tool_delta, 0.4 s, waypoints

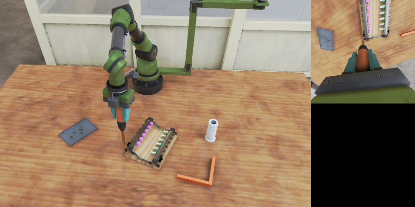R -127 650 644, -2 100 1, 92 2 -38, 32. Camera 884, 0 68 74, 100 0 0

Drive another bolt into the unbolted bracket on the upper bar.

R500502506498500501484
